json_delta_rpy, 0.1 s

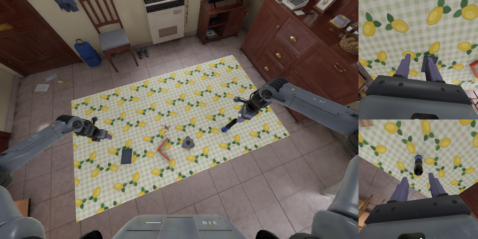R 503 -382 295, 0 0 -100, 93 -36 0, 52. L 399 500 173, 0 0 -100, 0 -100 0, 40. Base. Head 0 69. Camera 216 0 985, 36 0 -93, 0 -100 0

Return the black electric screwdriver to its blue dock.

{"done": true}
